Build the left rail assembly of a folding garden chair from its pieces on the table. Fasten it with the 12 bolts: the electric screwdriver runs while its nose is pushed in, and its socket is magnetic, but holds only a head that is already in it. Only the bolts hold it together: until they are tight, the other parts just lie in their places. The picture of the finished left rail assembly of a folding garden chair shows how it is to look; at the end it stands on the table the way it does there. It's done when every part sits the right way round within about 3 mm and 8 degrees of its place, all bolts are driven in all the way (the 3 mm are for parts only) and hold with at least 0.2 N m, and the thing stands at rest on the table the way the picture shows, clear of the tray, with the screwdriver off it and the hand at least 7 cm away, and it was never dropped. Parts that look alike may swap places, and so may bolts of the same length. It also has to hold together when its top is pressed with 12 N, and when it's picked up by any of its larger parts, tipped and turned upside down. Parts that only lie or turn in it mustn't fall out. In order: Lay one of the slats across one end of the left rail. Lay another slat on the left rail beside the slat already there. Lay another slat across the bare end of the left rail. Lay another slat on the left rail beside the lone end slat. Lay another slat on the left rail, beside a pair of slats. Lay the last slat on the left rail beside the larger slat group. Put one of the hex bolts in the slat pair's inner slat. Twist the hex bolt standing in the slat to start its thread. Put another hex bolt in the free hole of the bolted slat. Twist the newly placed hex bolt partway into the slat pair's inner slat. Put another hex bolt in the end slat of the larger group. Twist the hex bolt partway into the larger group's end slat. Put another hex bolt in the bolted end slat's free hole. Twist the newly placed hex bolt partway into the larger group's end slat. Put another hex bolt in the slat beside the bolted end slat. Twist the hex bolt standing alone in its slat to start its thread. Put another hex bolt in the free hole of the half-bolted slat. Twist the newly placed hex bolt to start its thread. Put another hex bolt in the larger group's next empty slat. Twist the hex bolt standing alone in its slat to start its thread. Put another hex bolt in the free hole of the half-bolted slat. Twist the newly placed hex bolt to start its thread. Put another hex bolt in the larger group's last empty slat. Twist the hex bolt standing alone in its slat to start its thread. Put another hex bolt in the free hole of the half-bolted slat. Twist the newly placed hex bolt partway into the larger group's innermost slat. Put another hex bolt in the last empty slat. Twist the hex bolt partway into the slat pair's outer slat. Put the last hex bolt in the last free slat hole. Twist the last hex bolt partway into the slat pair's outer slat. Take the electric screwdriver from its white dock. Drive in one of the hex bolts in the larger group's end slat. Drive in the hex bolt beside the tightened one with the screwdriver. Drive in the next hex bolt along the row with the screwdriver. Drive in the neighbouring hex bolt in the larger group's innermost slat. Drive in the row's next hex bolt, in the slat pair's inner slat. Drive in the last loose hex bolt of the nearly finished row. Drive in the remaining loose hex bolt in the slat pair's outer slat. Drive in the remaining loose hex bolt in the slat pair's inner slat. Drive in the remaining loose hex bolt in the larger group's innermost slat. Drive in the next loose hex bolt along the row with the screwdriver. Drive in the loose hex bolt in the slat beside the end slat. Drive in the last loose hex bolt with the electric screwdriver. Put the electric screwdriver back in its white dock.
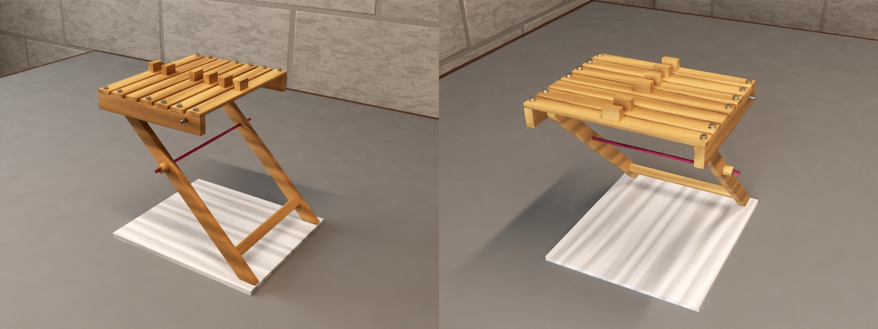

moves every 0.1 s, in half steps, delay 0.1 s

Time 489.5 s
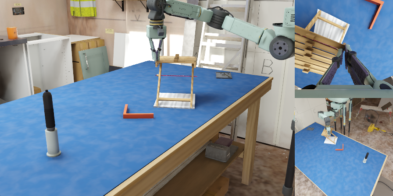C518 R510576636499600503403500475005e589536674

R498504502
R500504502
R502504502
R504504502
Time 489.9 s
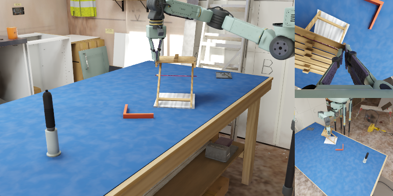C518 R510576636499600503403500475005e589536674

R504504500
R502504498
R500504498
R500504500500520498500
